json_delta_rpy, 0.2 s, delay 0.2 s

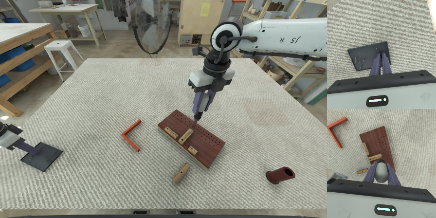R 460 -147 210, 0 1 -100, 34 -94 -1, 34. L 367 610 15, 0 0 -100, 38 92 0, 7. Base. Head 0 48. Camera 149 0 555, 67 0 -74, 0 -100 0

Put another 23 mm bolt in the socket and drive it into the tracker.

{"right": {"grip": 0.00}, "left": {"grip": 0.00}}
